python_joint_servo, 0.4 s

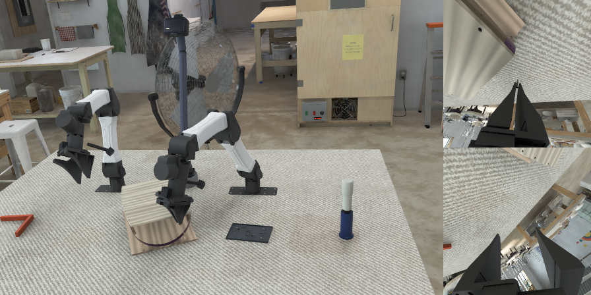R joints 3 -13 103 45 85 40, 409 -240 227, 70 12 -71, 37 78 50, 69. L joints 22 35 60 64 84 -9, 492 119 119, 30 -22 -93, 53 85 -3, 6. Camera 1657 535 852, -91 -20 -37, -18 98 -8
right.servo_j([0.048, -0.228, 1.801, 0.788, 1.479, 0.696])
right.gripper.move(0.069)
left.servo_j([0.376, 0.607, 1.044, 1.118, 1.474, -0.162])
left.gripper.move(0.006)

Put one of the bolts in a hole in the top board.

left.servo_j([0.515, 0.571, 1.076, 0.899, 1.402, -0.196])
left.gripper.move(0.003)
